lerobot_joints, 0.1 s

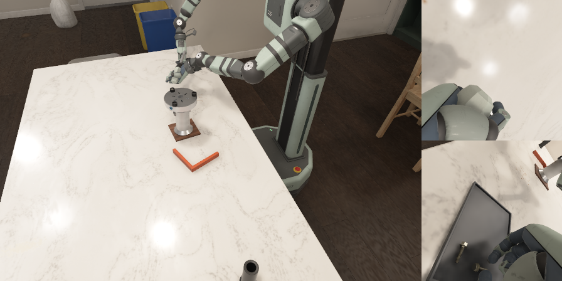R joints 95 36 -6 66 -42 -34 -96, 467 -372 771, 3 -8 -100, 17 98 -7, 4, tips 14 27 90, 15 52 92, 5 36 62, -8 34 55. L joints 52 8 97 75 -1 50 77, 618 -78 871, 96 -28 7, -4 11 99, 0, tips 31 -51 88, 17 -31 66, 5 -27 62, -7 -23 59. Torso joints 766. Base. Camera 745 1123 1613, -20 -68 -70, -96 29 -1
{"right_j1.pos": 94.6, "right_j2.pos": 36.1, "right_j3.pos": -6.4, "right_j4.pos": 65.8, "right_j5.pos": -41.9, "right_j6.pos": -33.8, "right_j7.pos": -95.6, "right_grip.pos": 5, "right_thumb_x.pos": 14.2, "right_thumb_y.pos": 27.2, "right_thumb_z.pos": 90.2, "right_index_x.pos": 14.9, "right_index_y.pos": 51.7, "right_index_z.pos": 91.7, "right_middle_x.pos": 5.4, "right_middle_y.pos": 36.5, "right_middle_z.pos": 62.5, "right_ring_x.pos": -8.4, "right_ring_y.pos": 33.6, "right_ring_z.pos": 55.3, "left_j1.pos": 51.8, "left_j2.pos": 8.3, "left_j3.pos": 97.1, "left_j4.pos": 75.0, "left_j5.pos": -1.1, "left_j6.pos": 49.6, "left_j7.pos": 76.8, "left_grip.pos": 0, "left_thumb_x.pos": 31.3, "left_thumb_y.pos": -51.0, "left_thumb_z.pos": 87.6, "left_index_x.pos": 16.7, "left_index_y.pos": -30.7, "left_index_z.pos": 65.8, "left_middle_x.pos": 4.5, "left_middle_y.pos": -26.8, "left_middle_z.pos": 62.5, "left_ring_x.pos": -7.1, "left_ring_y.pos": -23.3, "left_ring_z.pos": 59.2, "t1.pos": 765.9, "forward.pos": 0.0, "left.pos": 0.0, "turn_left.pos": 0.0}

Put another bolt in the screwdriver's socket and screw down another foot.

{"right_j1.pos": 93.2, "right_j2.pos": 36.0, "right_j3.pos": -5.5, "right_j4.pos": 64.7, "right_j5.pos": -41.9, "right_j6.pos": -33.6, "right_j7.pos": -95.5, "right_grip.pos": 6, "right_thumb_x.pos": 14.1, "right_thumb_y.pos": 27.0, "right_thumb_z.pos": 90.5, "right_index_x.pos": 14.7, "right_index_y.pos": 51.9, "right_index_z.pos": 91.8, "right_middle_x.pos": 5.4, "right_middle_y.pos": 36.5, "right_middle_z.pos": 62.6, "right_ring_x.pos": -8.4, "right_ring_y.pos": 33.6, "right_ring_z.pos": 55.3, "left_j1.pos": 51.7, "left_j2.pos": 8.3, "left_j3.pos": 97.7, "left_j4.pos": 75.2, "left_j5.pos": -0.3, "left_j6.pos": 49.8, "left_j7.pos": 77.0, "left_grip.pos": 0, "left_thumb_x.pos": 29.0, "left_thumb_y.pos": -61.7, "left_thumb_z.pos": 81.5, "left_index_x.pos": 16.8, "left_index_y.pos": -36.4, "left_index_z.pos": 42.5, "left_middle_x.pos": 4.8, "left_middle_y.pos": -37.8, "left_middle_z.pos": 43.1, "left_ring_x.pos": -8.2, "left_ring_y.pos": -34.3, "left_ring_z.pos": 40.2, "t1.pos": 766.0, "forward.pos": 0.0, "left.pos": 0.0, "turn_left.pos": 0.0}
